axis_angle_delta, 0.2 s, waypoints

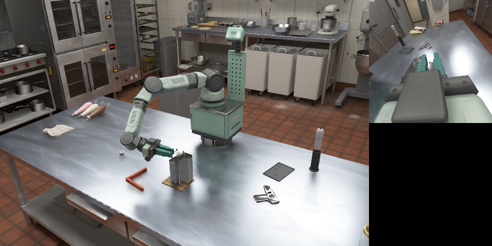R 532 67 192, -22 97 -9, 98 21 -6, 18. Camera 1507 891 947, -72 -54 -43, -59 81 -4

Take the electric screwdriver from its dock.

position: -1.7 1.0 1.5; rotation: -0.68 0.31 0.66 5.8; gripper: 5.1
